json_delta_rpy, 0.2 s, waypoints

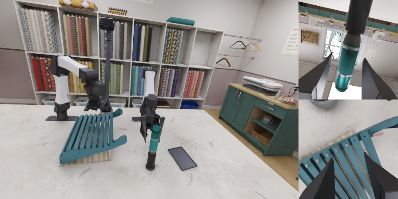R 180 -7 148, -16 21 -96, 16 97 19, 62. L 484 273 139, 98 -5 -18, 5 100 0, 62. Camera 990 135 556, -91 18 -37, 15 98 11

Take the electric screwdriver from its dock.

{"right": {"position": {"x": 11.1, "y": -8.1, "z": 1.3}, "rotation": {"roll": 0.9, "pitch": 5.5, "yaw": -4.8}}, "left": {"position": {"x": 17.4, "y": -0.8, "z": -2.9}, "rotation": {"roll": 0.0, "pitch": -0.1, "yaw": 0.0}}}
